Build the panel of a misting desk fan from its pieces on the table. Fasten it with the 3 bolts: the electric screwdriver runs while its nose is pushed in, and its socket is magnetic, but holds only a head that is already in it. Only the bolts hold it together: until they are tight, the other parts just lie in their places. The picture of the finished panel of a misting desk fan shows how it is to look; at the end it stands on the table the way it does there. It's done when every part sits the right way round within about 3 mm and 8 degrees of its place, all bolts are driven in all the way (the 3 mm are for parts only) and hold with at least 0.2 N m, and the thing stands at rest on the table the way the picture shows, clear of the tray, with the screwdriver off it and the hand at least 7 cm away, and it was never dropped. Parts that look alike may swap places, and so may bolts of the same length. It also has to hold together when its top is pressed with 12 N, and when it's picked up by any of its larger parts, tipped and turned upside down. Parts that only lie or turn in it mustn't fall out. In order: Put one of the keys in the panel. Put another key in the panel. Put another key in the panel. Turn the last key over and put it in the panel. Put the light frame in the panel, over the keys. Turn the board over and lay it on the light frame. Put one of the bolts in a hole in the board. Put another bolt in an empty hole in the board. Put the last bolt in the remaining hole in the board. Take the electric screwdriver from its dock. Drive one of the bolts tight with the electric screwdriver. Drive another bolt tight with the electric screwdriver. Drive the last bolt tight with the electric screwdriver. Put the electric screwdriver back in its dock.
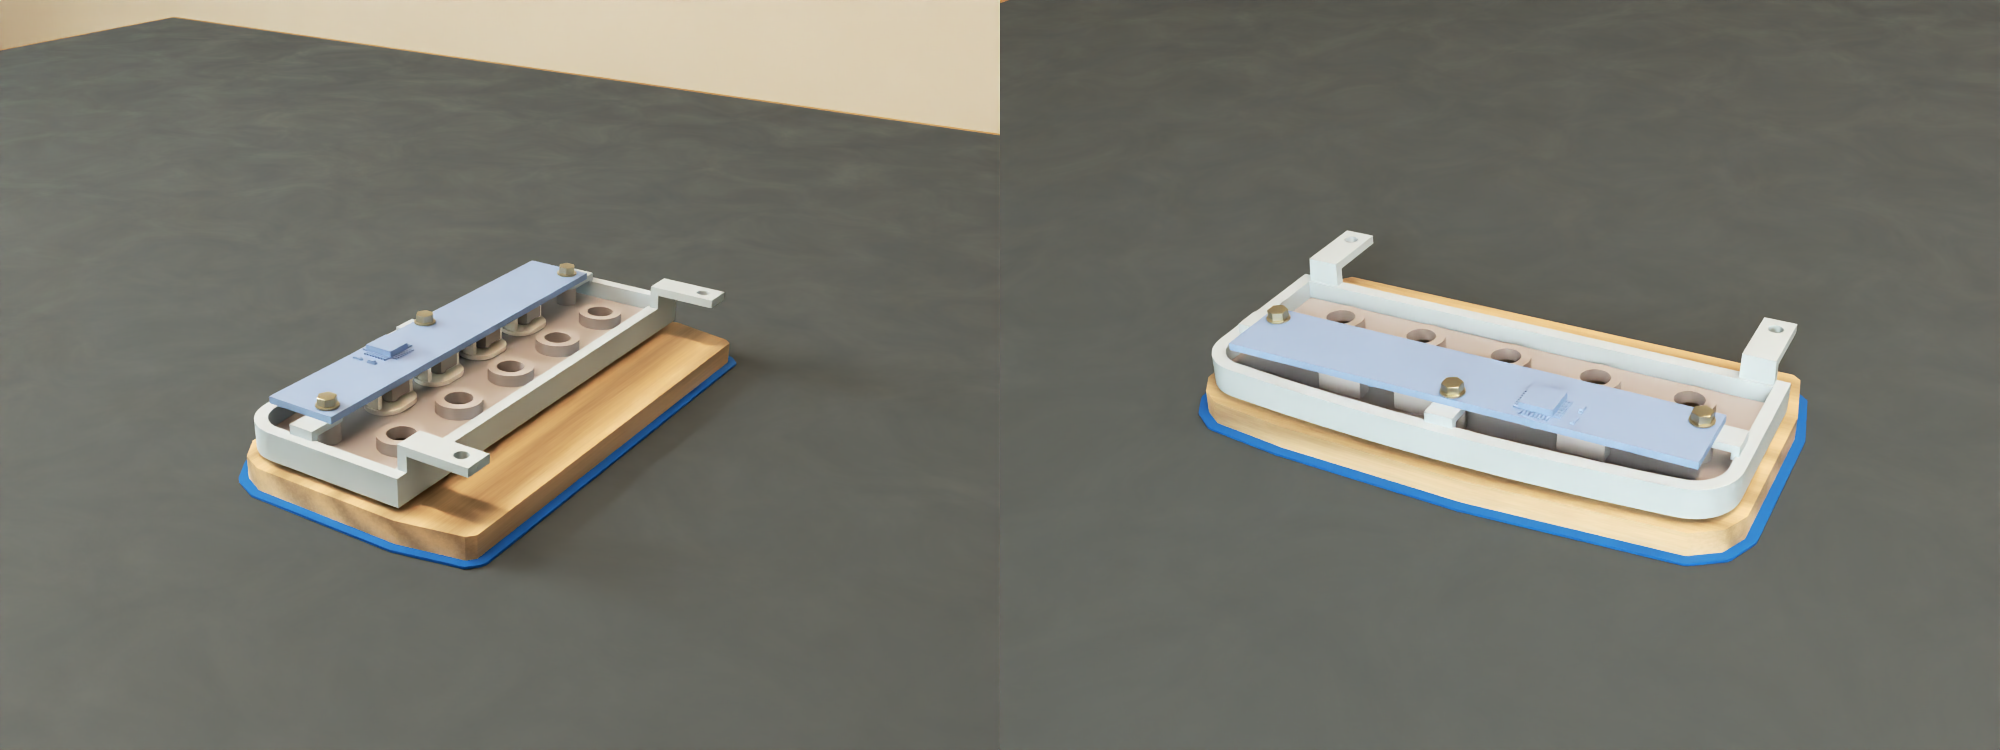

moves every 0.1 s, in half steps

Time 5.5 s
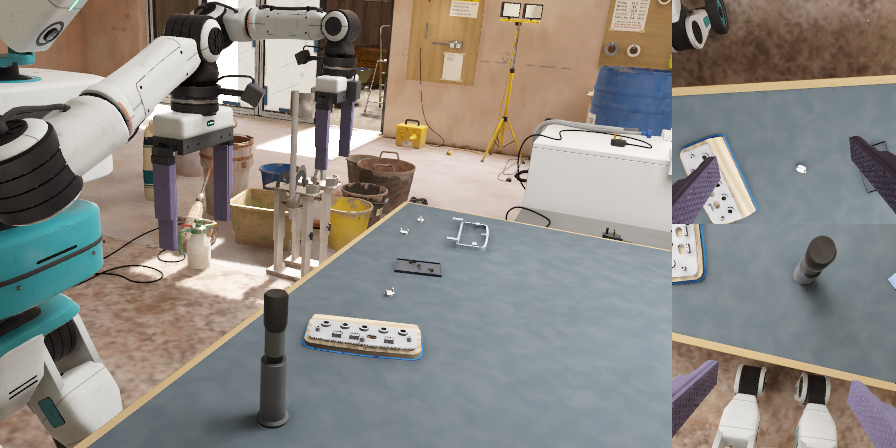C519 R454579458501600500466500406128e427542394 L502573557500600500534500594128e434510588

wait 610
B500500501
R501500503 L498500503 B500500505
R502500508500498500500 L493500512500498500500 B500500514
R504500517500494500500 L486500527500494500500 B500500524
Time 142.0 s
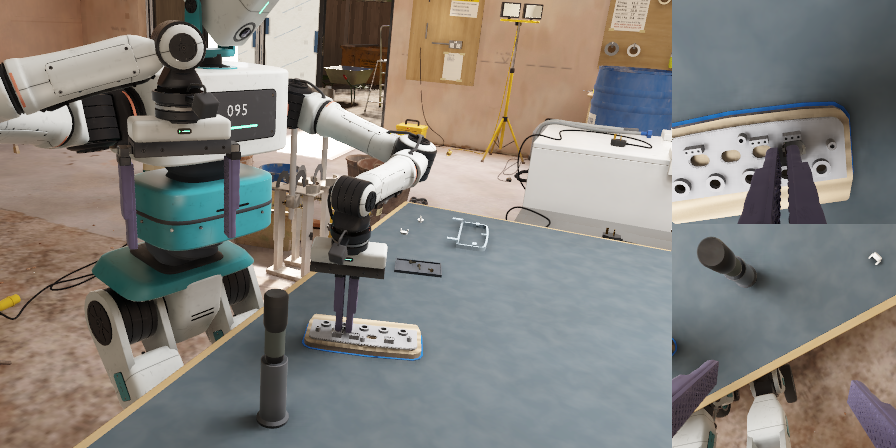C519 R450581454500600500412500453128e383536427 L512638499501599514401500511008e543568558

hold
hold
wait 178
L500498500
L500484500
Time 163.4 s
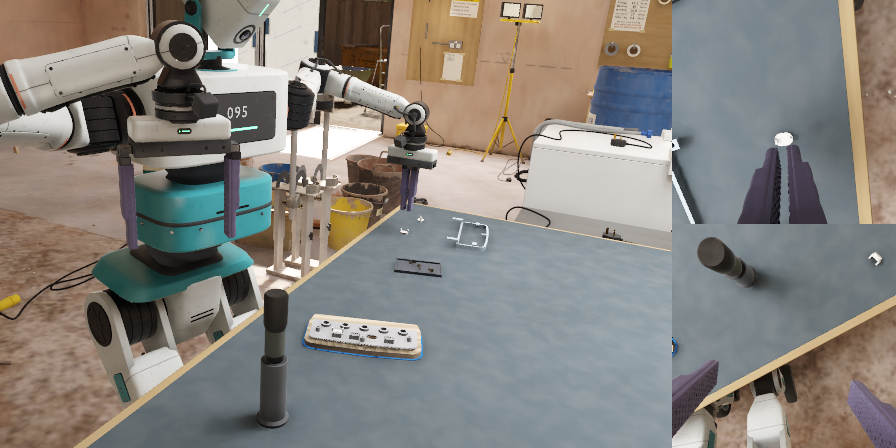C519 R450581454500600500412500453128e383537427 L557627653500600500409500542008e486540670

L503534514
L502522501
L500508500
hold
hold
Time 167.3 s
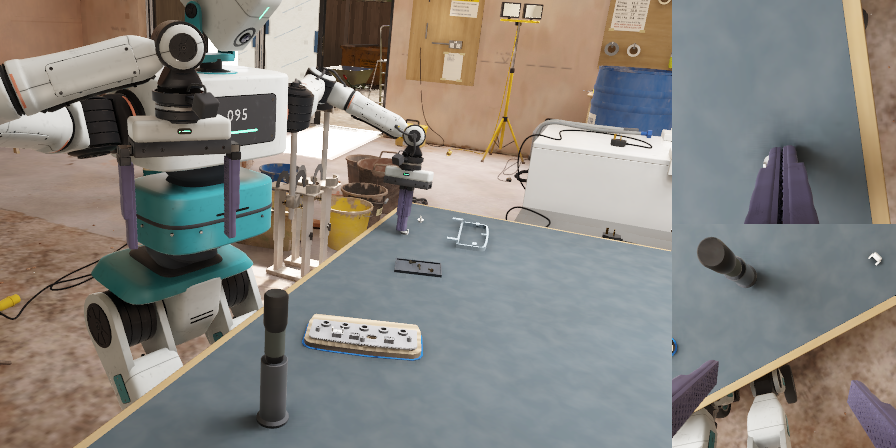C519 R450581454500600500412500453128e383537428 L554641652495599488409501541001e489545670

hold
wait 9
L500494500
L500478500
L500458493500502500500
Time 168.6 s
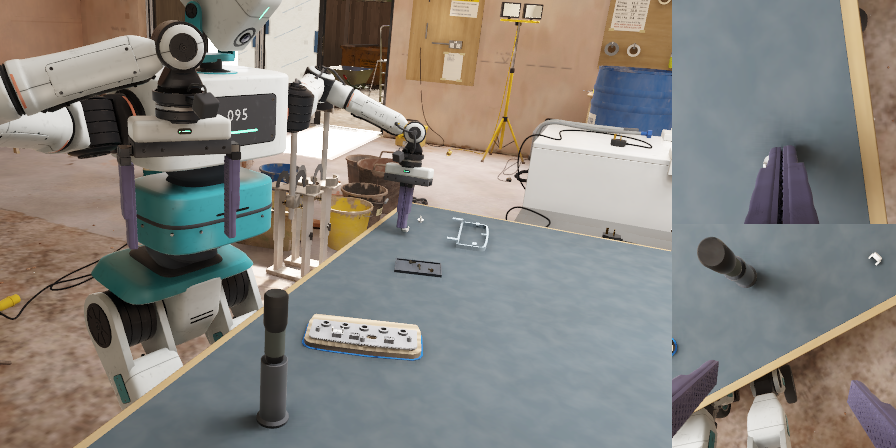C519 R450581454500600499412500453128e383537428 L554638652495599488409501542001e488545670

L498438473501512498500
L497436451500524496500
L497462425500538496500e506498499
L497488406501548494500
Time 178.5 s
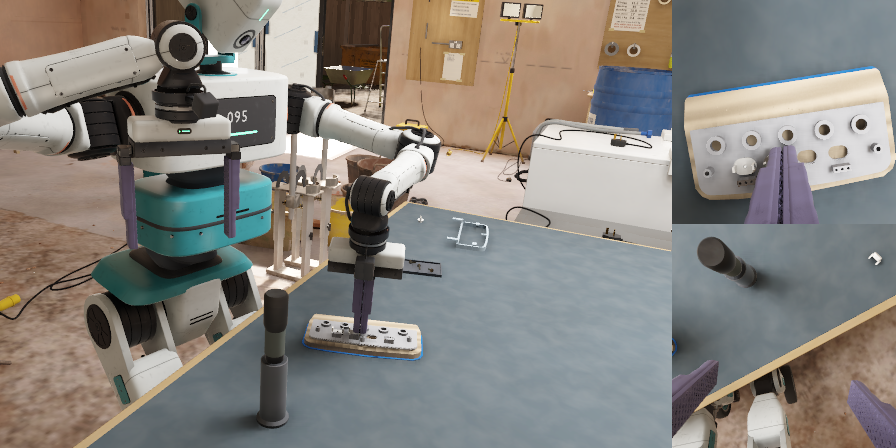C519 R450581454500600499412500453128e383537428 L519637498500599512599501488001e546565560

hold
hold
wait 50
L503502499
hold
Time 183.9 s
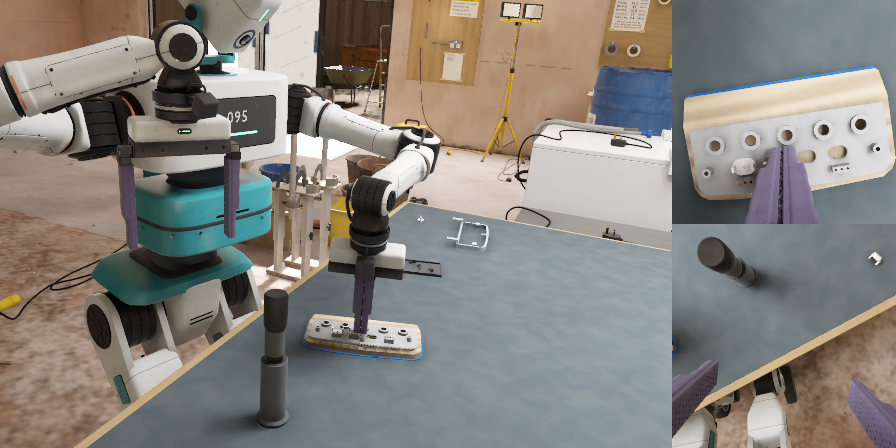C519 R450581454500600500412500453128e383537428 L519637498500599512599502488001e546565560

hold
hold
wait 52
L501502498
L501504498
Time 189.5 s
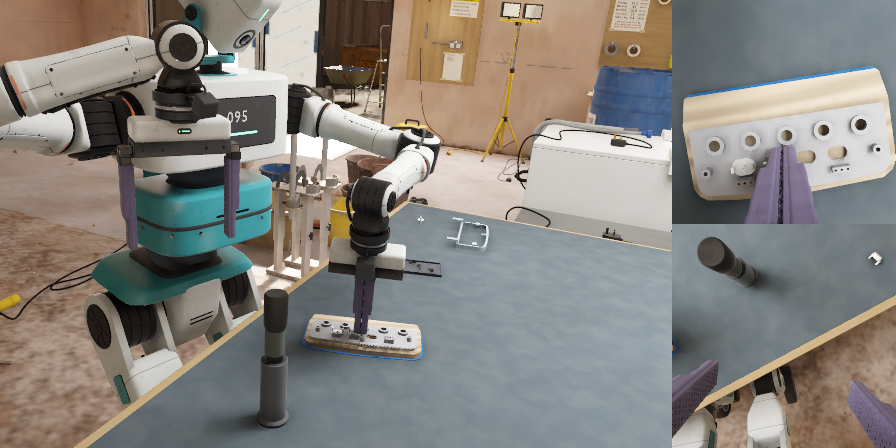C519 R450581454500600499412500453128e383537428 L519638498500599512599502488001e546565560

hold
L502504501498500499514
L502502501498500499508
L502502501500500500500
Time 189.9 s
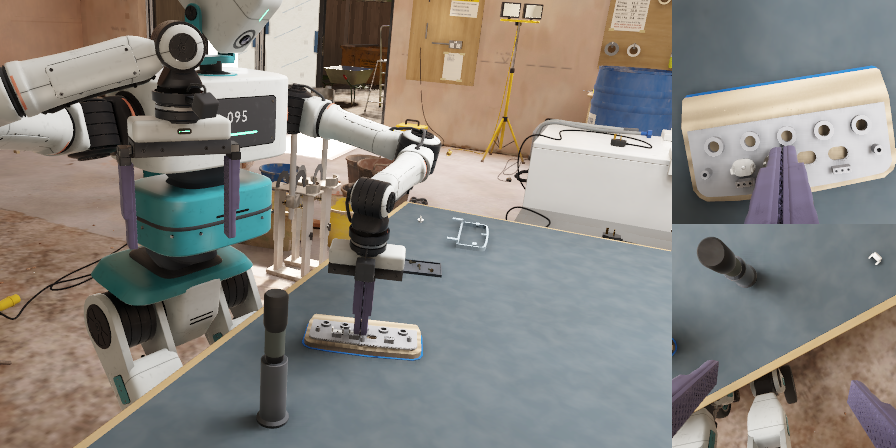C519 R450581454500600500412500453128e383537428 L519638498500599511599501488001e546566560

hold
hold
L500500500
hold
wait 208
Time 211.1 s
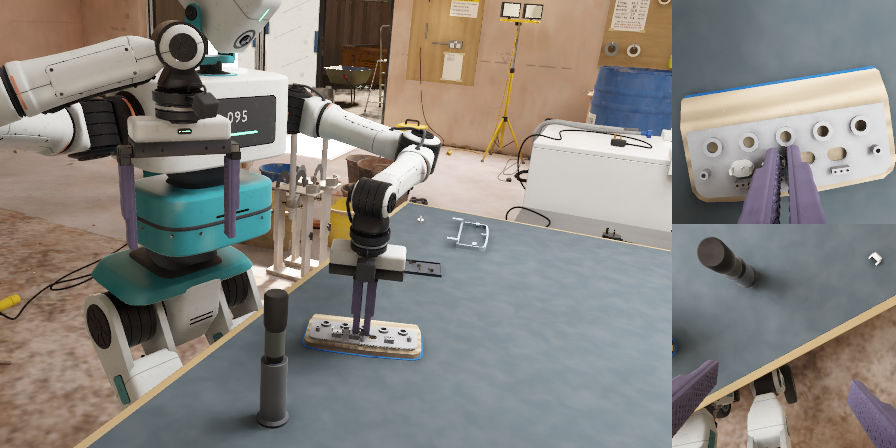C519 R450581454500600500412500453128e383537428 L519638498500599512599501488008e546566560

L500486500
L500468500
L503452514498490499500
L509442534499474497500
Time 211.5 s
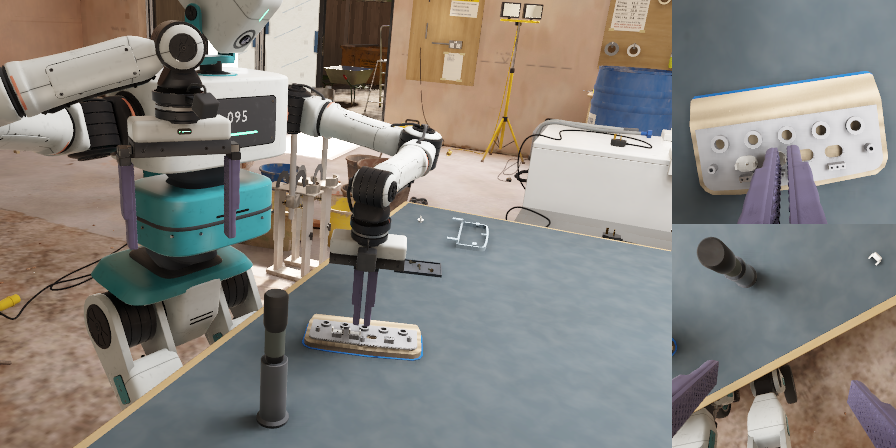C519 R450581454500600500412500453128e383537428 L520632499500599511600501491008e547563561

L516452557500458496500
L522476575499448494500
L522494582499442494500
L522500582500440496500
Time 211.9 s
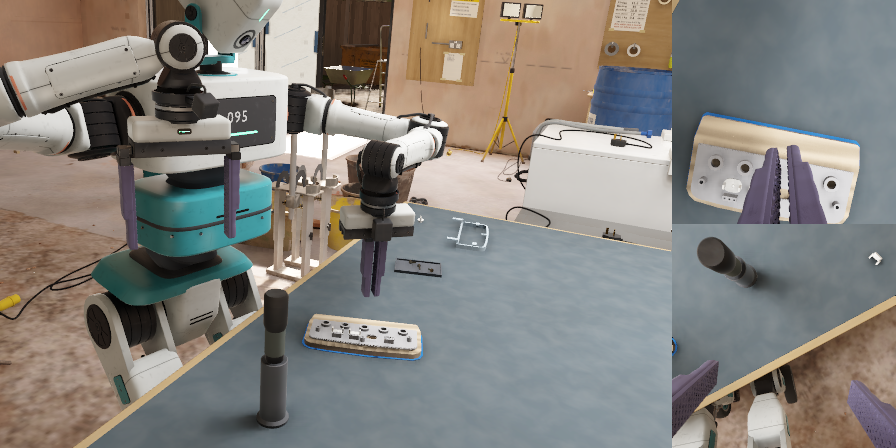C519 R450581454500600500412500453128e383537428 L524625514500600509596497528008e553560577

L522500582500440496500
L524500583500440493500
L525500584500440493500
L524500583500442496500e496488594
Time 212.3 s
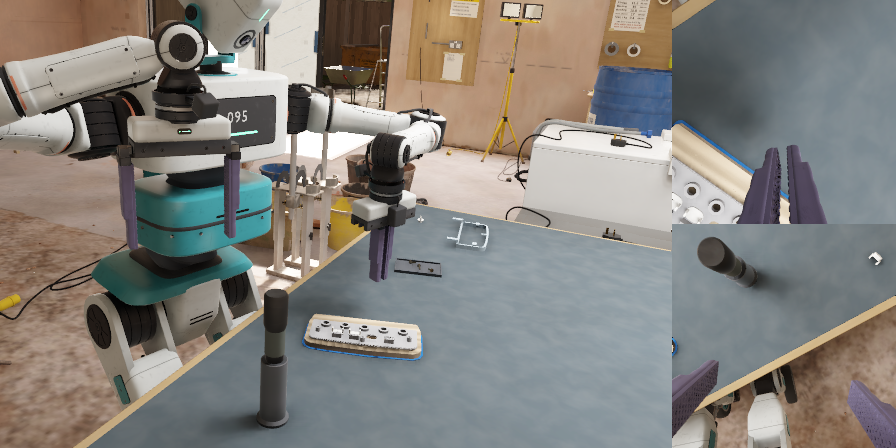C519 R450581454500600500412500453128e383537428 L529625532501600508573494568008e554560597

L524498583500442496500
L522496582500440496500
L523496580500440496500
L523496580499440494500
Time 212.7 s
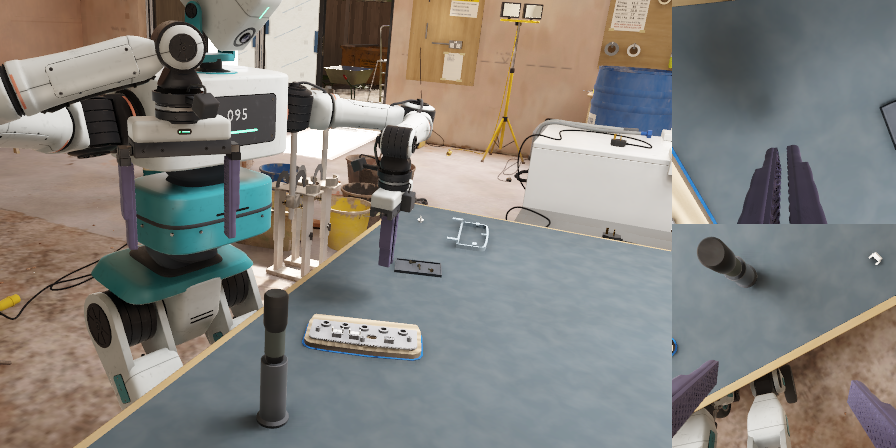C519 R450581454500600500412500453128e383537428 L534624551501600508535492593008e550557619

L522498582499442494500
L522500582499442497500
L522502582499440497500
L522502582500440496500
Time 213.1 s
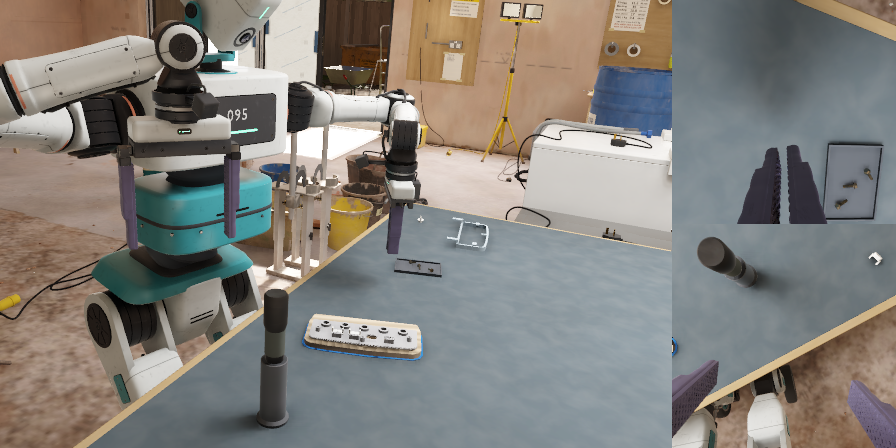C519 R450581454500600500412500453128e383537428 L539624569501600506489494599008e540554640

L522500582500442496500
L522498582498442496500
L522498582498440496500
L522500582499440497500
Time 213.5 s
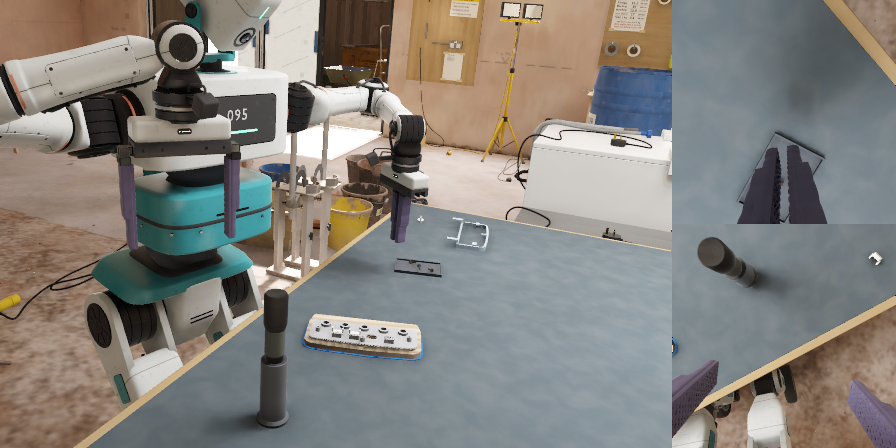C519 R450581454500600500412500453128e383537428 L544624587501600505446496584008e524549656

L523500580499442497500e429488546
L525496581500442496500
L525496581500440496500
L525500581499440497500
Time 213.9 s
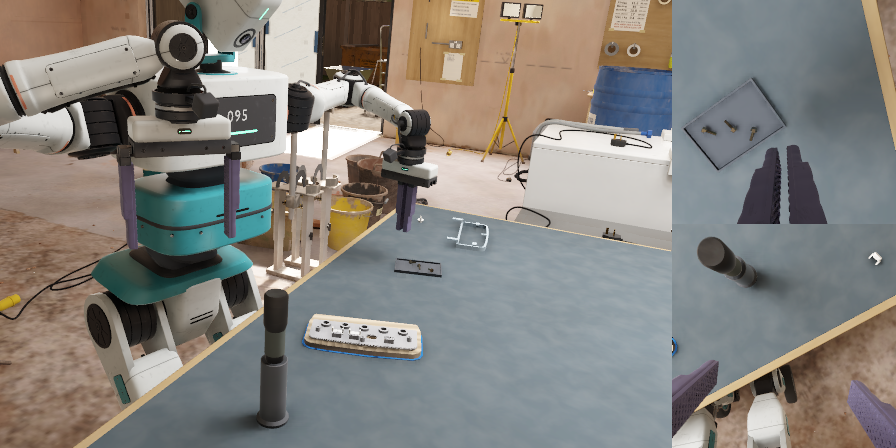C519 R450581454500600500412500453128e383537428 L549624605501600505414498551008e508545664

L525502581499442497500e447494521
L525500581499442497500
L524500583499440497500
L523498585499440497500
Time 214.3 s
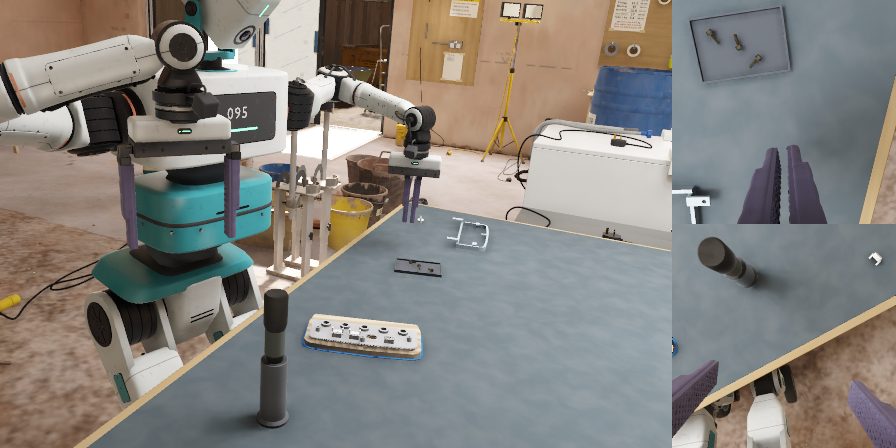C519 R450581454500600500412500453128e383536428 L555624624500600504400500508008e497544668

L521496584499442497500e464500508
L521498584499442497500
L523500585499440497500
L524500586499440497500
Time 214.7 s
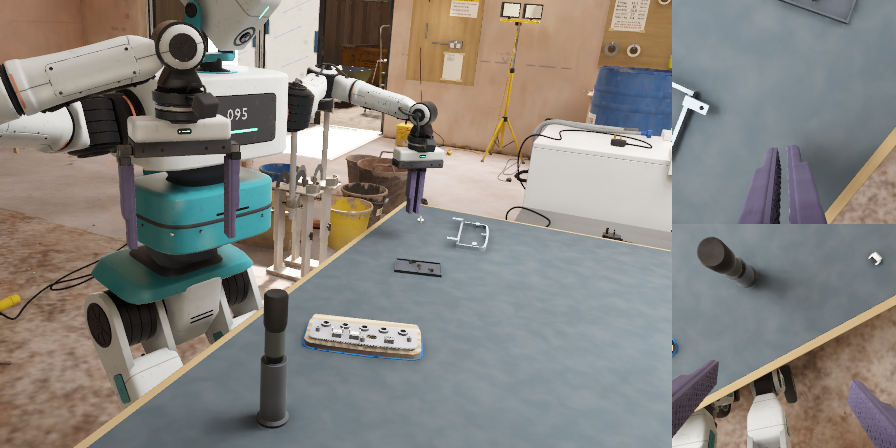C519 R450581454500600500412500453128e383537428 L560623643500600503407501463008e491543669

L525498584500440500500e497504501
L525498581500442500500
L523498580499442497500
L522500582499440497500
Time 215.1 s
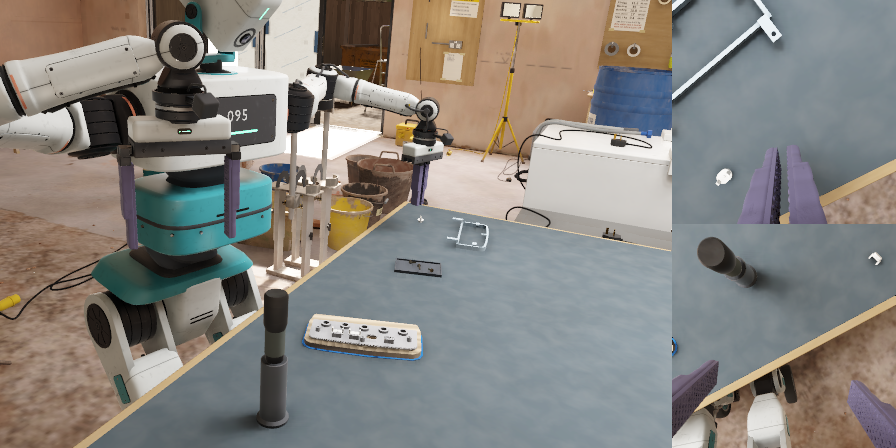C519 R450581454500600500412500453128e383537428 L564623659499600502429501430008e491544669

L521500584500442500500e515508498
L522502582500444500500
L519512571501450498500
L516526554501460498500
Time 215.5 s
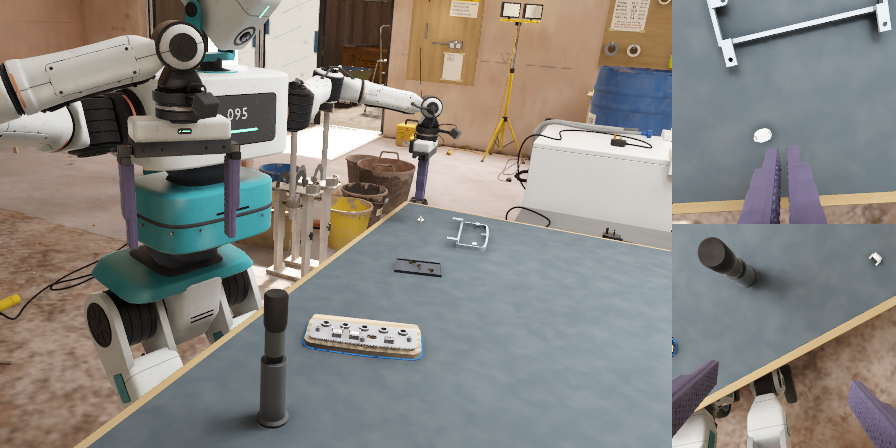C519 R450581454500600499412500453128e383536428 L569624679499600500471500404008e496545668

L510532532501476498500
L505534515503490499500
L500522504
L501508498
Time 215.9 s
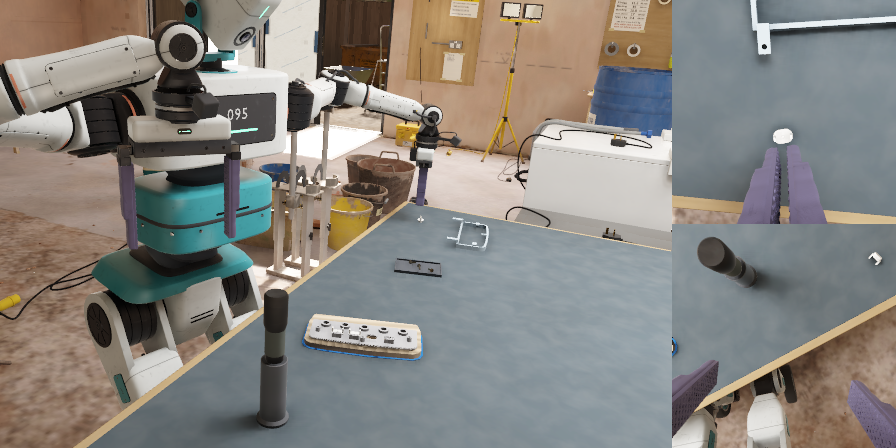C519 R450581454500600500412500453128e383537428 L570631683499600501482501402008e499547668

hold
L500500500500500500500
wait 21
L502502501
L502512504500500507500
